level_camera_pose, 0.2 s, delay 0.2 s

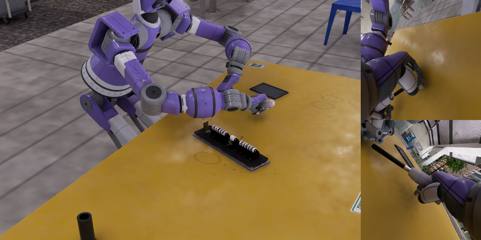R 314 889 1655, 54 84 10, 52 -42 75, 0, tips 35 64 102, 20 40 65, 6 39 65, -10 38 58. L 175 904 1769, 18 95 -24, 79 0 61, 0, tips 18 -41 106, 20 -54 107, 6 -45 62, -10 -43 56. Base. Camera 905, -2 48 88, 100 3 0
R579722664554584510552458575000t500500500i500500500m500500500r500500500 L544726692518595476579500561000t500500500i500500500m500500500r500500500 B500500500

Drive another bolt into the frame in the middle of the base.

Rt500501500i501506493m499508495r500507495 L544727692t500496498i500503498m500500501
